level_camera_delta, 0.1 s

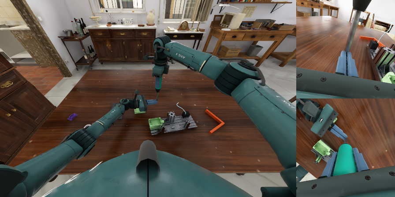R 61 346 470, 0 100 -1, 35 0 94, 37. L 50 501 466, 95 16 26, 26 0 -97, 1. Base. Head 0 45. Camera 575, 0 71 71, 100 0 0

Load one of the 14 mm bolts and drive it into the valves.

R501499500500488500464 L500499500500500500499
